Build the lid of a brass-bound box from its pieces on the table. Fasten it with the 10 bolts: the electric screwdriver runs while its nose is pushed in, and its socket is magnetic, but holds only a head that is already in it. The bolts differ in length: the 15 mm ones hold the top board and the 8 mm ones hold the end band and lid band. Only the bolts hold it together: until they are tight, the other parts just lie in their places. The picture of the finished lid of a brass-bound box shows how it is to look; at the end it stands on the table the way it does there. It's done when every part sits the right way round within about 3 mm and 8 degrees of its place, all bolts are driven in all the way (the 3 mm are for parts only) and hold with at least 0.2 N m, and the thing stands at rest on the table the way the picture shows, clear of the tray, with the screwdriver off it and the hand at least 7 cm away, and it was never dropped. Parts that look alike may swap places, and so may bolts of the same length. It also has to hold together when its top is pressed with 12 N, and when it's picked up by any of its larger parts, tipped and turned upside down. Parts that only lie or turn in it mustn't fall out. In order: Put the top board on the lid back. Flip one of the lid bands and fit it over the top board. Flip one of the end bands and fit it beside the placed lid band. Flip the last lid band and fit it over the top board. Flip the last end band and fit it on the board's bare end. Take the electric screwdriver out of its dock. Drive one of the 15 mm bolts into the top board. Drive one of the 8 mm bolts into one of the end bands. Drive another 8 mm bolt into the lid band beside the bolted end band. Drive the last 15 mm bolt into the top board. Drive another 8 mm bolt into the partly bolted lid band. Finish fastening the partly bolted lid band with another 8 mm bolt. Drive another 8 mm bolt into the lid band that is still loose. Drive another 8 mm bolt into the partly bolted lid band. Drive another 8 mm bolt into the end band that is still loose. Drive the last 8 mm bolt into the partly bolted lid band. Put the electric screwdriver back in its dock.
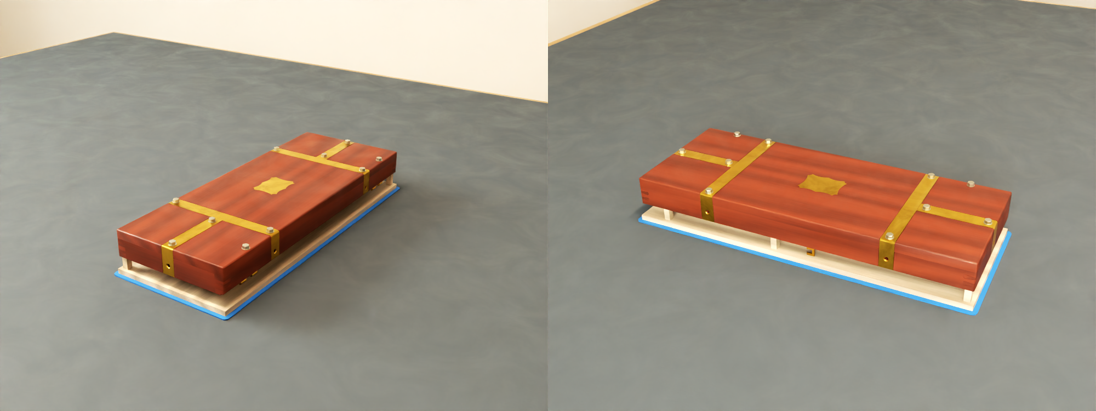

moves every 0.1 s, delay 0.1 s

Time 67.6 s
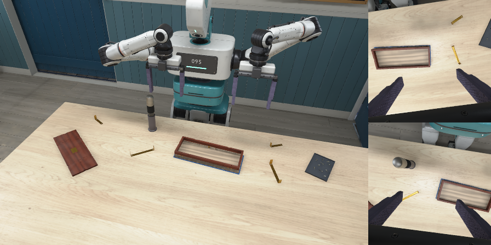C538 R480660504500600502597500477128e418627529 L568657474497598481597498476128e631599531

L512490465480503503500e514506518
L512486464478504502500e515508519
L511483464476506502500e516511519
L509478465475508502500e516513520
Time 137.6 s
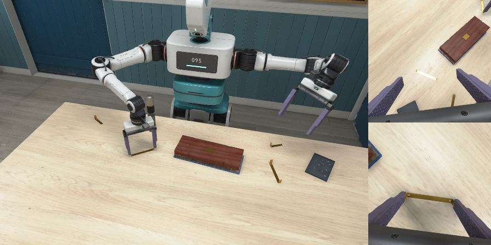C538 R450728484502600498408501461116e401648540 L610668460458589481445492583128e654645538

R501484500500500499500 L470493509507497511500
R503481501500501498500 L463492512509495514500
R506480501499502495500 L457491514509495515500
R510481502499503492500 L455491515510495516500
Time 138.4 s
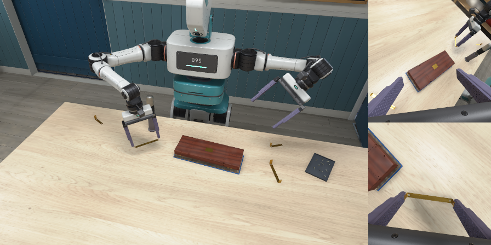C538 R457714486520598494407517468116e396646547 L578663470429570494446450568128e654645538

R523485504498508479500 L456504514513498515500
R523484504499507479500 L455504514513498515500
R522483504499507480500 L456506515514498514500
R522483505500507480500 L457507515514499514500
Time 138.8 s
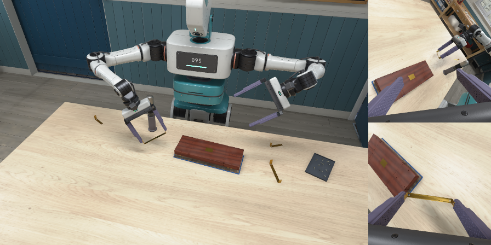C538 R466707488547587487413544478116e391649556 L558664477415552504457427554128e653646537

R522483505500506479500 L458509514514499514500
R522482504500505479500 L459511513514500513500
R522482504501505479500 L461514513515501513500
R522481504501505479500 L462516513515501513500e490509479
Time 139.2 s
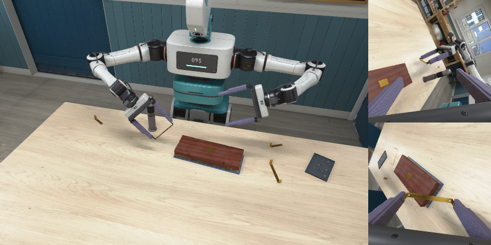C538 R475699490570569482429569485116e389654564 L540668483406532512474410535128e652648532

R521481505502505479500 L463517513515501512500
R520481505502504478500 L463517512514502511500
R519481505502503478500 L465515510512502510500e483519474
R519480505502503479500e500514507 L468511509510502508500
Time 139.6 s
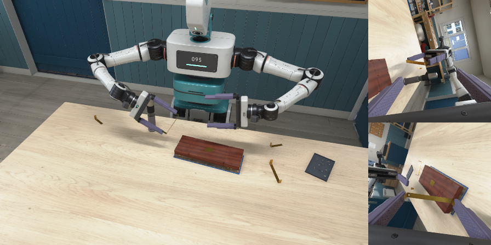C538 R484691492587544478453588492116e388658570 L523675488403511520492401514128e646655521

R519481506503503479500 L474507507507502505500
R518481505503502479500 L480505506504501503500
R516484504502501482500 L486503504502500501500
R513486504502501485500 L492501503
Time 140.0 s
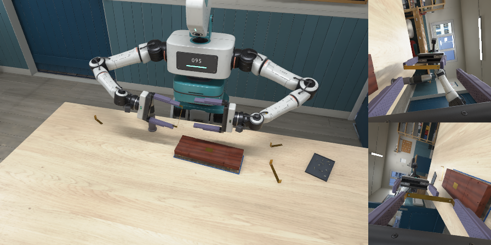C538 R491683494596516475483599497116e388665572 L511679492403499523501400502128e639661513

R509490503502501489500 L496500501
R505494502501500493500
R503497501 L500500500
R502499500500500499500
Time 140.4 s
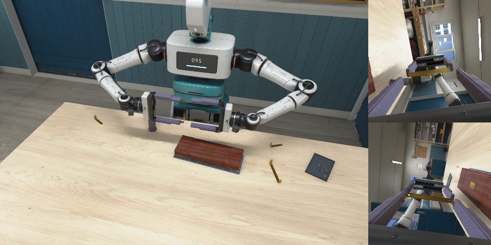C538 R495679495597500474500600500116e390671573 L509680492403499523501400502128e638662512

hold
R500500500
hold
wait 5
L497499500
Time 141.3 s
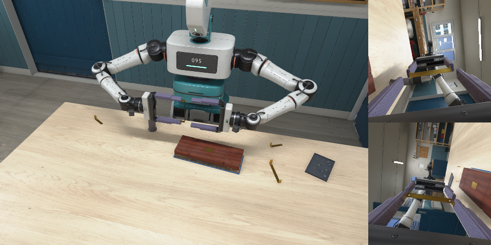C538 R496678495597499474501600500116e390671573 L509679492403499523501400502128e638662512

L494499501
L490499501
L487499502
L486499502
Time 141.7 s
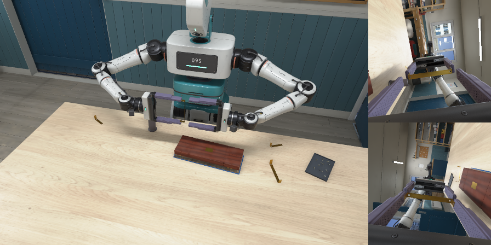C538 R496678495597499474501600500116e390671573 L506679493403499523501400502128e637663510

L488499502
L492500501
L495500501500500500460
L498500500500500500460
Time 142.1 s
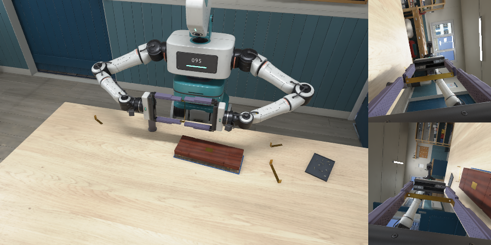C538 R496678495597499474501600500116e390671573 L501679493403499523501400502128e634664508

L500500500500500500460
hold
L500500500500500500460
L500500500500500500490
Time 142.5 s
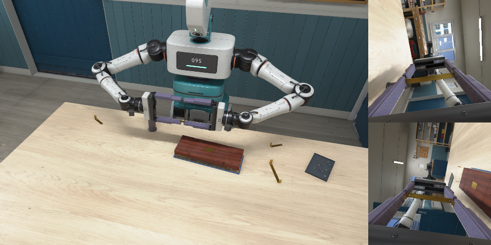C538 R496678495597499474501600500116e390671573 L501679493403499523501400502116e634664507

L500500500500500500490
L500500500500500500490
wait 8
Le500520508
hold
hold
hold
